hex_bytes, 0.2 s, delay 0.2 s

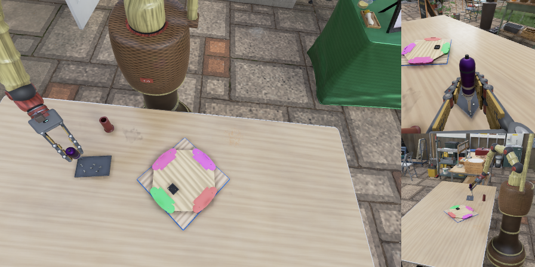R -441 809 298, 52 62 -59, -72 -5 -69, 34. Base. Camera 959, 7 89 45, 100 -8 0

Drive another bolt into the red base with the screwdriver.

85A7C28ED832664790D84800800800
